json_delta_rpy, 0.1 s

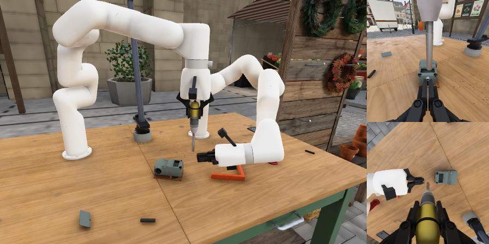R 439 94 278, 0 1 -100, -53 -85 -1, 31. L 462 130 97, -53 -83 -20, -84 54 0, 2. Camera 1054 -230 480, -86 39 -33, 41 91 3

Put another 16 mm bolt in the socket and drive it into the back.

{"right": {"grip": 0.01}, "left": {"position": {"x": -0.6, "y": -3.2, "z": -1.3}, "grip": 0.00}}
